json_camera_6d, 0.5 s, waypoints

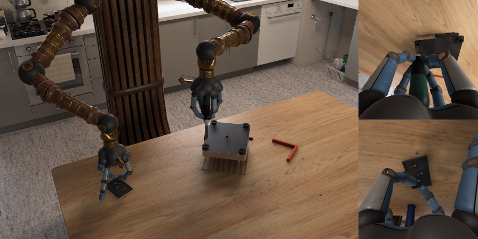R -275 257 1568, 4 85 52, -96 -11 25, 15, tips 0 -17 163, 144 0 159, 0 18 163, -146 0 158. L 117 -25 1528, 4 85 52, -43 -46 78, 25, tips 0 22 178, 23 -1 178, -1 -23 178, -22 0 178. Base. Camera 1832, -4 -86 -51
{"right": {"position": [-0.275, 0.257, 1.568], "rotation": [-0.267, 0.511, -0.817, -0.963, -0.106, 0.248], "gripper": 0.015, "thumb": [0.000, -0.017, 0.163], "index": [0.144, 0.000, 0.159], "middle": [0.000, 0.018, 0.163], "ring": [-0.146, 0.000, 0.158]}, "left": {"position": [0.117, -0.025, 1.528], "rotation": [-0.904, 0.252, -0.345, -0.426, -0.461, 0.778], "gripper": 0.025, "thumb": [0.000, 0.022, 0.178], "index": [0.023, -0.001, 0.178], "middle": [-0.001, -0.023, 0.178], "ring": [-0.022, 0.000, 0.178]}, "base": [0.000, 0.000, 0.000]}

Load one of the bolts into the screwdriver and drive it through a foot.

{"right": {"position": [-0.275, 0.257, 1.568], "rotation": [-0.267, 0.511, -0.817, -0.963, -0.106, 0.248], "gripper": 0.016, "thumb": [0.000, -0.018, 0.162], "index": [0.146, 0.000, 0.158], "middle": [0.000, 0.018, 0.162], "ring": [-0.146, 0.000, 0.158]}, "left": {"position": [0.114, -0.023, 1.530], "rotation": [-0.904, 0.252, -0.345, -0.426, -0.461, 0.778], "gripper": 0.010, "thumb": [0.001, 0.001, 0.165], "index": [-0.011, -0.003, 0.155], "middle": [-0.002, 0.013, 0.153], "ring": [0.013, -0.001, 0.154]}, "base": [0.000, 0.000, 0.000]}
